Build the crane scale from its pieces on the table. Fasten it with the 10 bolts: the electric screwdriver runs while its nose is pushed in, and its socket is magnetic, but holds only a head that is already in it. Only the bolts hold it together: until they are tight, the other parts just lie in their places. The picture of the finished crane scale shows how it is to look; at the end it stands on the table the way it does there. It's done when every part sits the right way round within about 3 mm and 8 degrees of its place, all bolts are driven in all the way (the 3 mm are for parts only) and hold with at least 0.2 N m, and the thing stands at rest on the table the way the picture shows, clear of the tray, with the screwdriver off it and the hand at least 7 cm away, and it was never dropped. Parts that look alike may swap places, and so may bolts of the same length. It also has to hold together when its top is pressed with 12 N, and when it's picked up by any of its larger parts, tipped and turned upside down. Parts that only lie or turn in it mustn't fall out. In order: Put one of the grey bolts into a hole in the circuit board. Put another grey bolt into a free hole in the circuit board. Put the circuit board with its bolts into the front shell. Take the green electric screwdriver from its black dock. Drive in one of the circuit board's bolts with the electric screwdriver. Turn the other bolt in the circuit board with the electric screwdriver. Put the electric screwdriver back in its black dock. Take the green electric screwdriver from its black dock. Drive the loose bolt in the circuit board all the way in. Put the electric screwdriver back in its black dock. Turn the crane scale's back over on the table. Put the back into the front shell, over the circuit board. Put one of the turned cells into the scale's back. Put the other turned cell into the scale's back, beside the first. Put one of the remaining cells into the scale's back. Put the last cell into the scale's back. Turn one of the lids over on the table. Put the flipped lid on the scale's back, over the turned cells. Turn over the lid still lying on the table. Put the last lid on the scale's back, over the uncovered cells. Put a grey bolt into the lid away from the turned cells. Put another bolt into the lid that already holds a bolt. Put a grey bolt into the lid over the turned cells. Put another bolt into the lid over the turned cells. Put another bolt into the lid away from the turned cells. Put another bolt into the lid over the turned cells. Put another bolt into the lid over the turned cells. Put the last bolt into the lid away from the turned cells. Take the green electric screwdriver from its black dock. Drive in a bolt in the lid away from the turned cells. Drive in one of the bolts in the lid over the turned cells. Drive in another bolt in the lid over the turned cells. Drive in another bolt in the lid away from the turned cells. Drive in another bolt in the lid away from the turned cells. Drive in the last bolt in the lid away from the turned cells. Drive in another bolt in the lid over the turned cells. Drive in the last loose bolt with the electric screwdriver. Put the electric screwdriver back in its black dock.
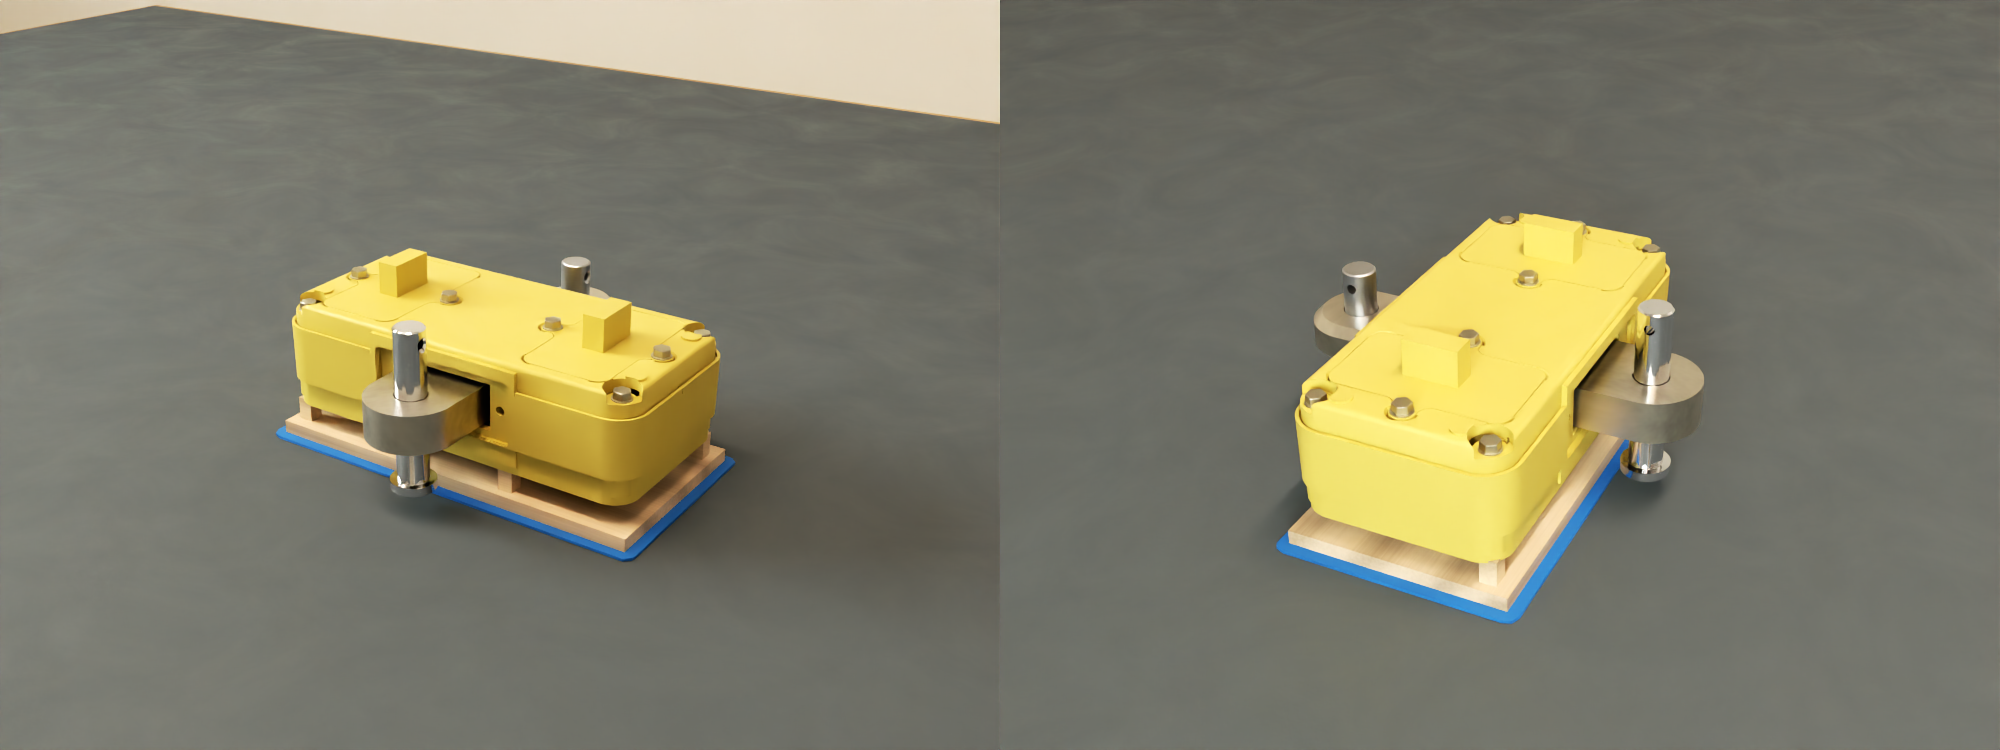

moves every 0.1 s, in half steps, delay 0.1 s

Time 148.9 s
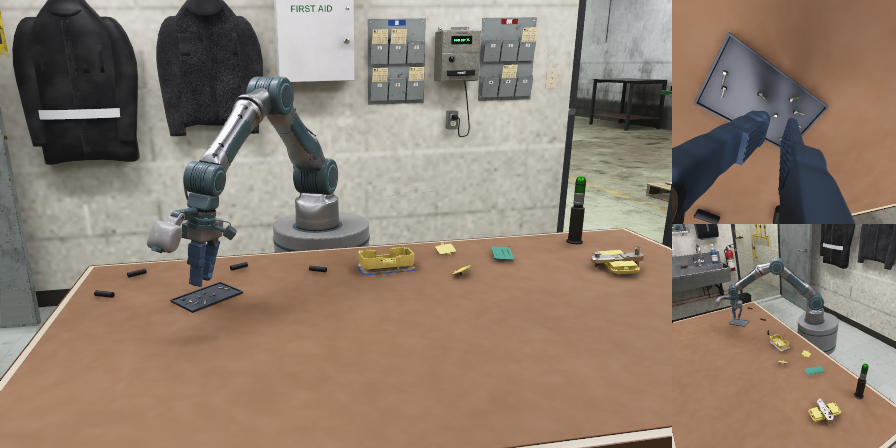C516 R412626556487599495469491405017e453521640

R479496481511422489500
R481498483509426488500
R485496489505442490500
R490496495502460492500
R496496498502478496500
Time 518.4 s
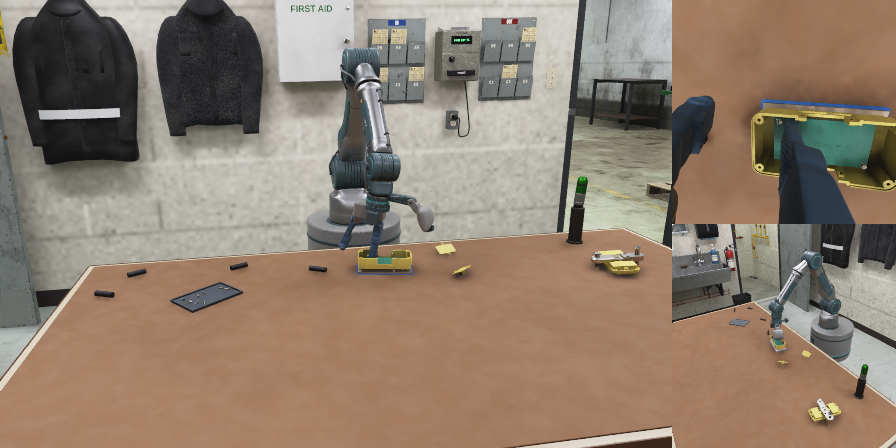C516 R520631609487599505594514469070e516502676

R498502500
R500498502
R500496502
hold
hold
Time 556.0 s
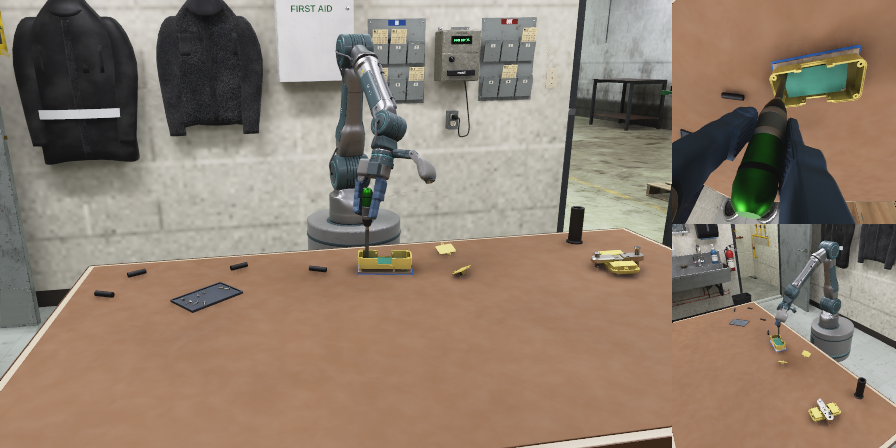C516 R520602609478591465585500448030e513491708

hold
hold
R498508502
hold
hold
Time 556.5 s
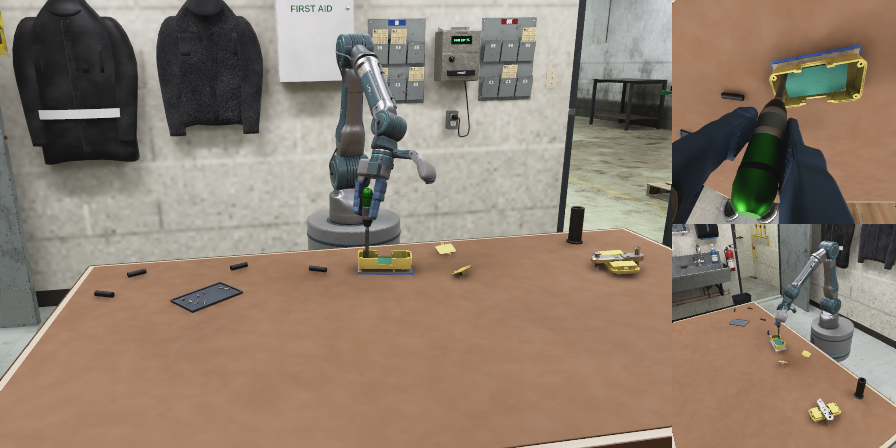C516 R520602609478591465585500448030e513491708

hold
hold
hold
R498508502
hold
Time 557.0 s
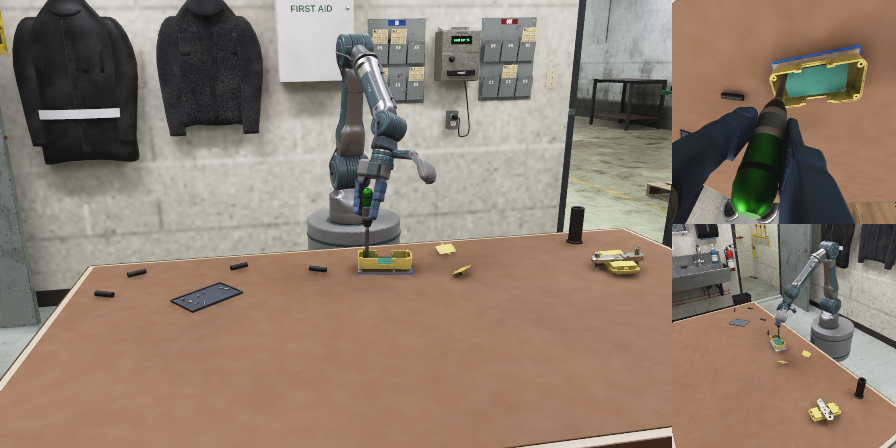C516 R520602608478591465585500448030e513491708

R498508504
R498508504
hold
R498508502
hold
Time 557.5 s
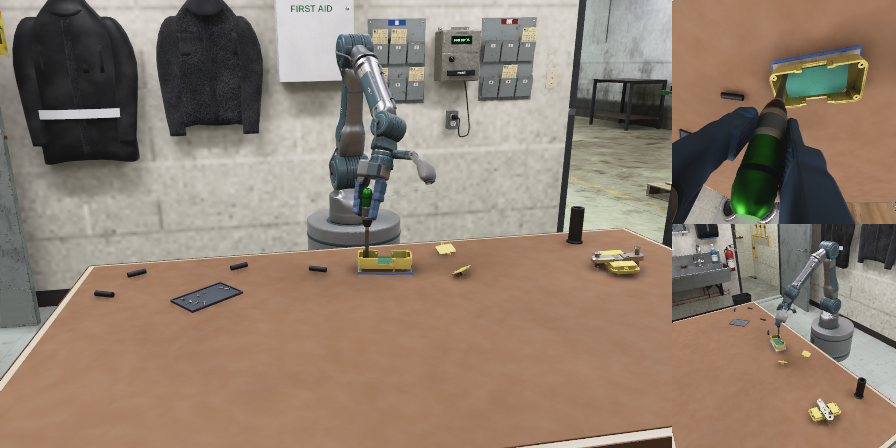C516 R520602609479591465585500448029e513491708

hold
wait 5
R498504504498496500500
R500502504498494500500
R500498502500492500500
R500496502500494500500
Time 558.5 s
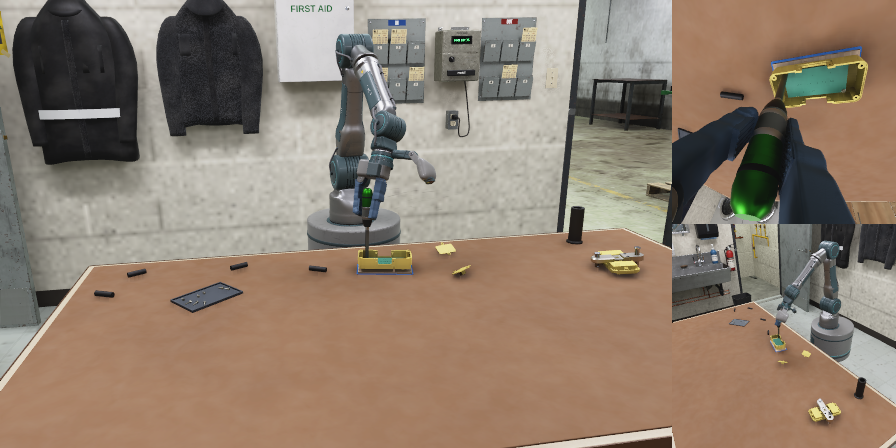C516 R520602609479591464586500450029e513491709

R498498502500496500500
hold
hold
hold
hold
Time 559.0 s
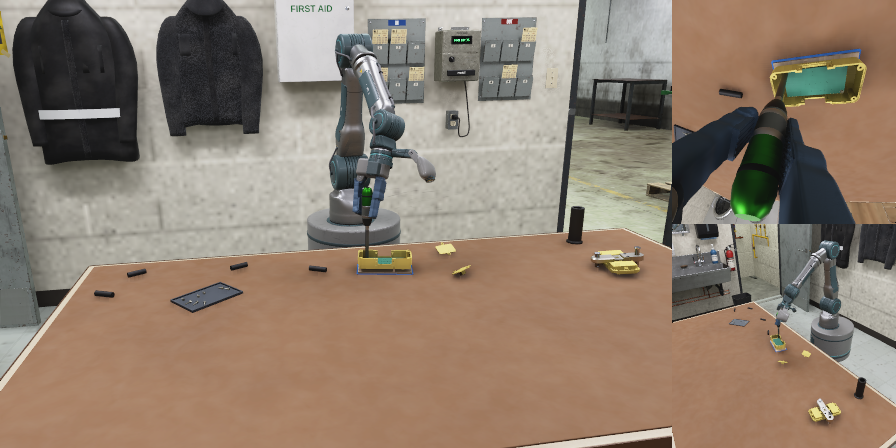C516 R520601609480591464588500452029e512491710

hold
R500502502
hold
R500490504
R498476504
R498476504
hold
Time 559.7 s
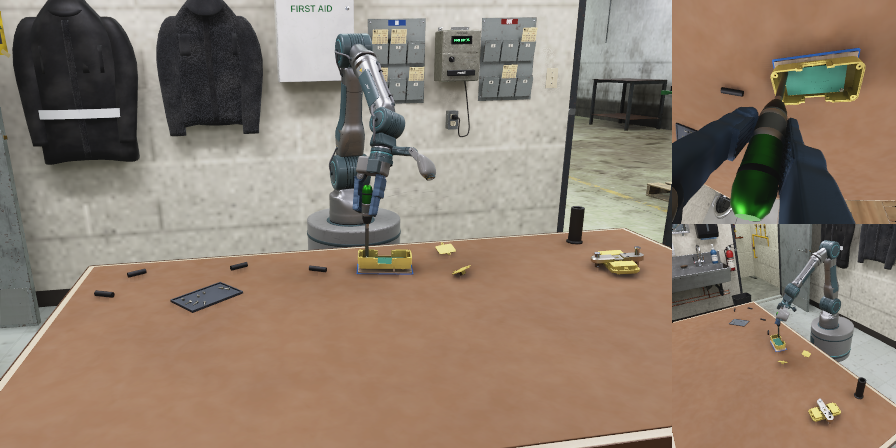C516 R520599609480591464588500452029e512491711

hold
hold
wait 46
R500488502
R498476502
R498468504
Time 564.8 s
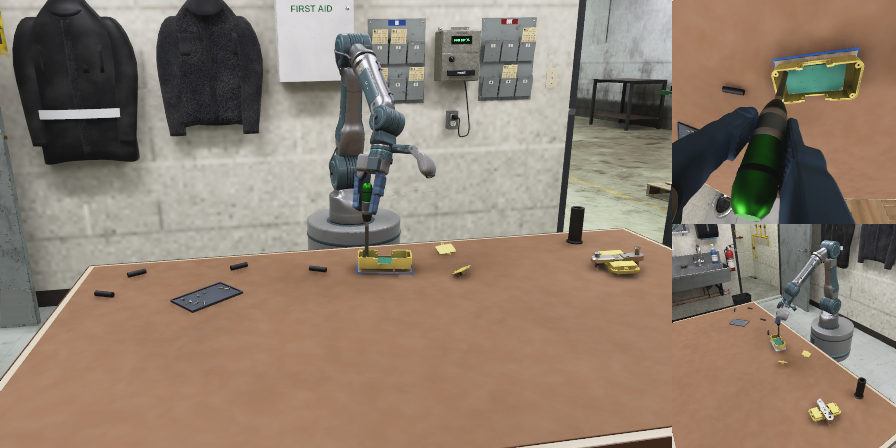C516 R520598609480591464588500452029e512491712

R498466504
R498476504
R498488502
hold
hold
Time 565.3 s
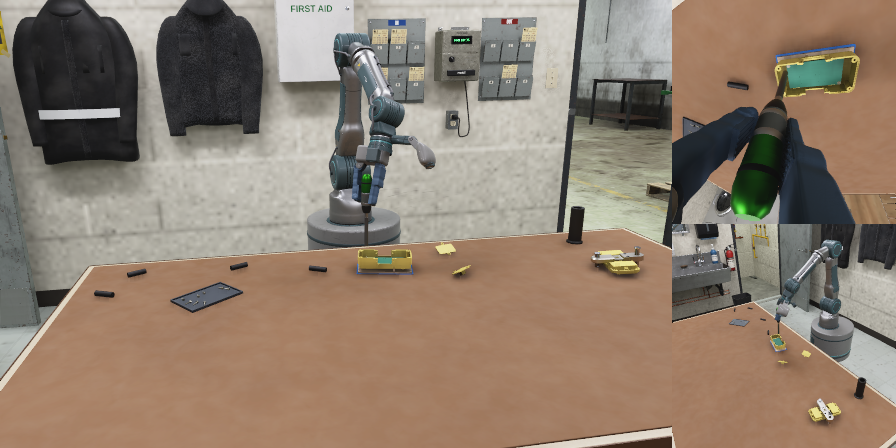C516 R520592609480591464588500452029e511490715

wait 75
R502490504
R504480504
R518470507500496500500
R536466510500492500500
R559468517500486500500
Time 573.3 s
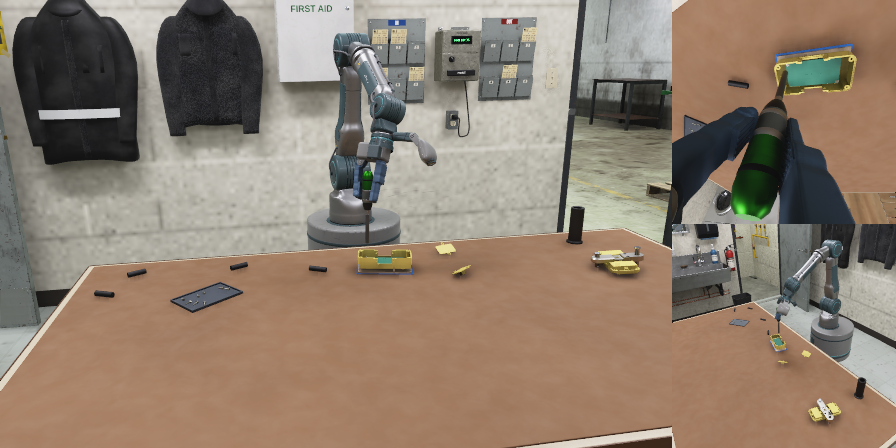C516 R522590609481591464588500453029e511490716

R581476522500482500500
R595480527500478500500
R601484529500478498500
R603486531500478498500
R602488533500476498500
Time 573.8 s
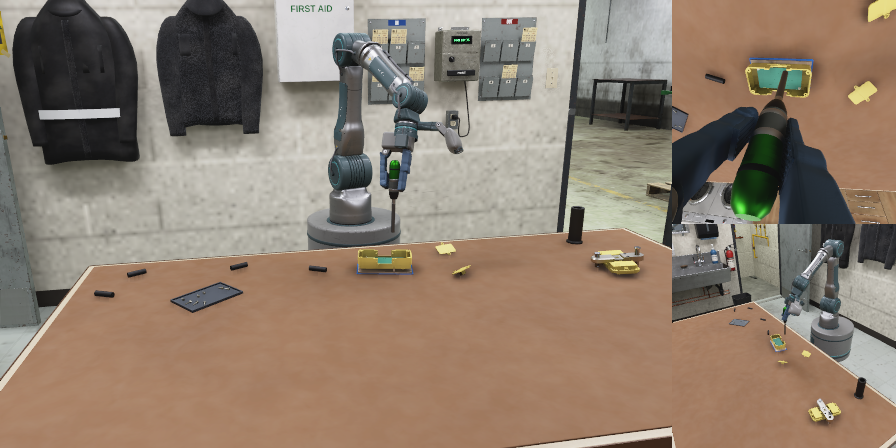C516 R542584615486591461595501468029e511490719

R602488533502476498500
R602486533502476498500
R602486533500476498500
R602488537500476500500
R602490539500478500500
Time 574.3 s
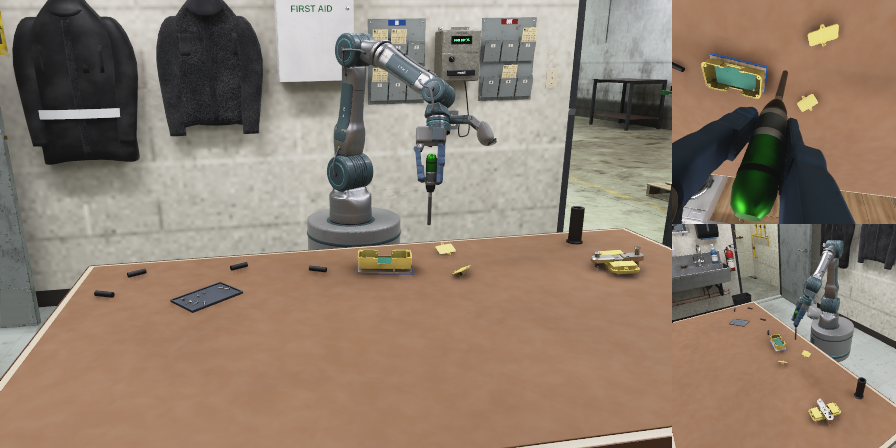C516 R566581622493591459599501486029e514490718

R600494537502478498500
R600494533502476498500
R601488529500476498500
R603484531500476498500
R602486533500476498500
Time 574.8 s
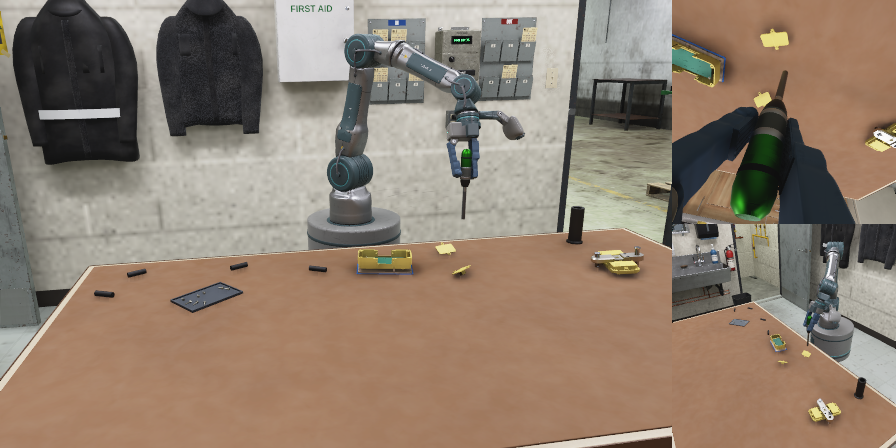C516 R596580631502591459600502509029e522491714

R600488533500476498500
R601490531500474498500
R603490529500474498500
R603488527500474498500
R603488529502476498500
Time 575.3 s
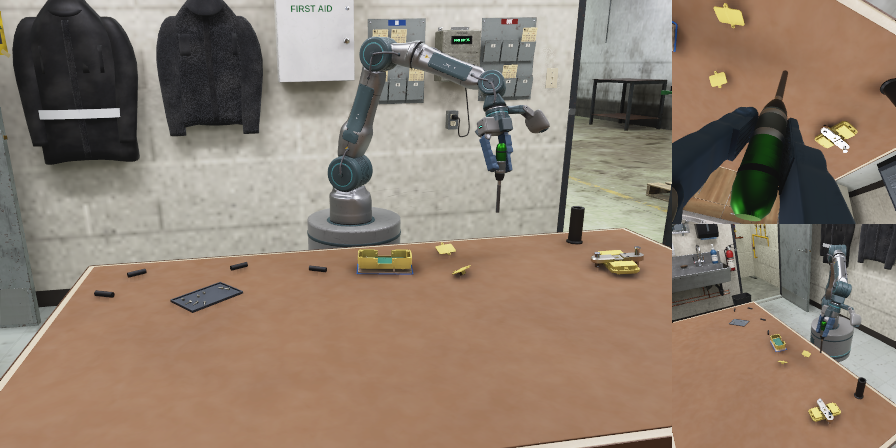C516 R622577639511591460595501530029e534494710

R601488531502476498500
R601490531500474498500
R601490529498474498500
R601492531500476498500
R601492531500476498500
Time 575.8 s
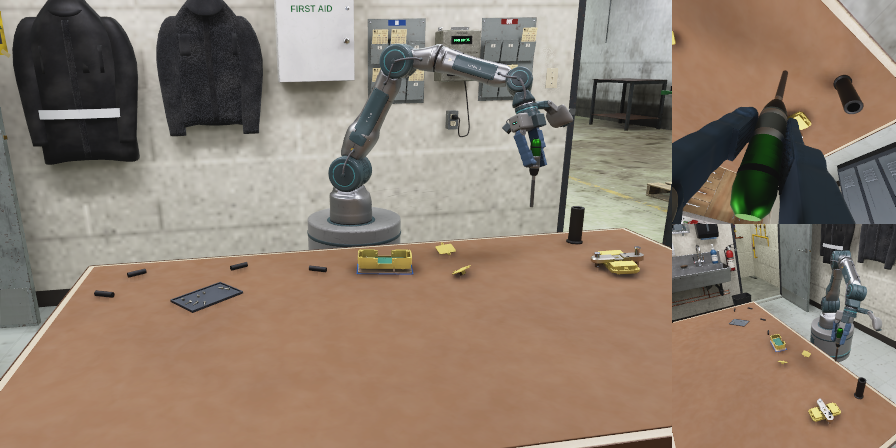C516 R649575647520591465586501551029e549500707

R601490531500474498500
R599486531500474498500
R593484529500476498500
R585486526500478498500
R567488521500482498500
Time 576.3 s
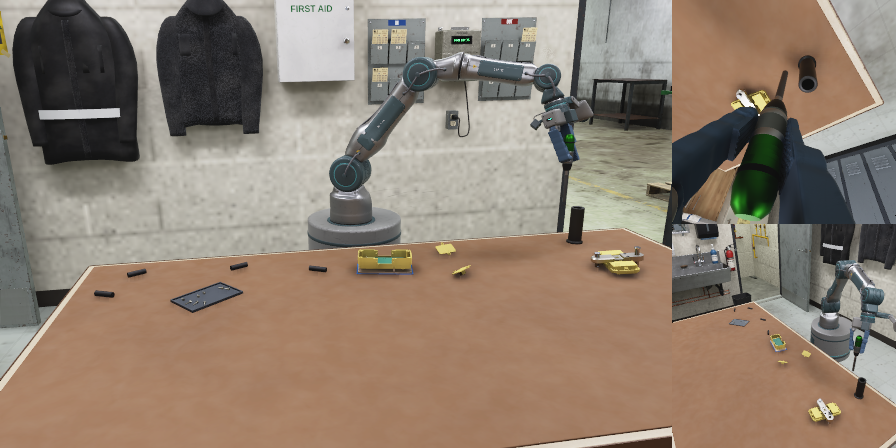C516 R675573655527592470573500568029e567511705

R545492514500488498500
R524494509
R508496506500498500500
hold
hold
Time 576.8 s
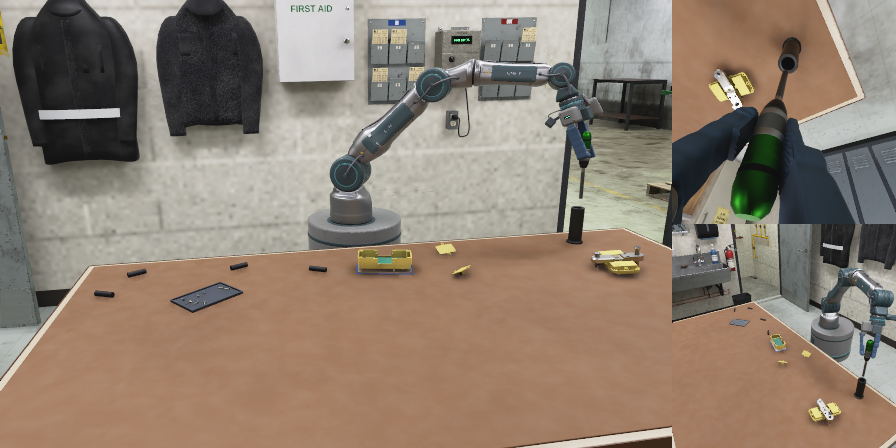C516 R686572658531591474566499575029e575518704

R498496500
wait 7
R498498504
R498504506
R496512508498500500500
R494518508
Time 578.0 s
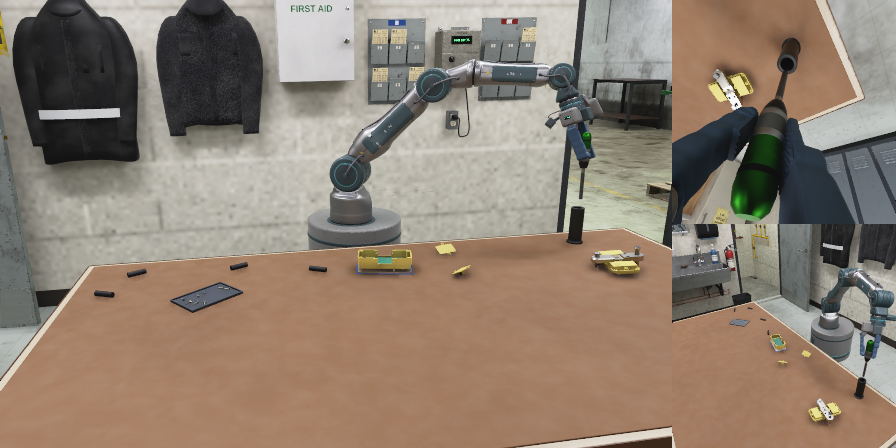C516 R686573659531591473566500575029e576518704

R494528508
R496540504
R496552504
R496558504
R498560504
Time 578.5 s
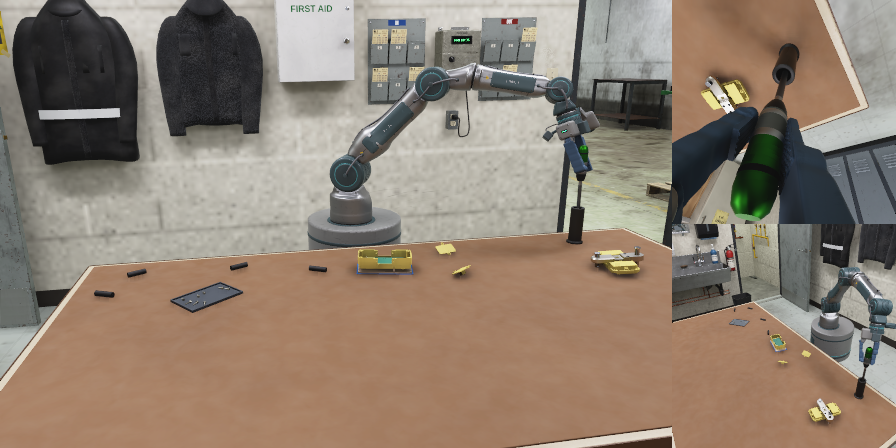C516 R686584660530591473566500575029e575517705

R498558502
R500552500
R498542500
R498532502
R498520502
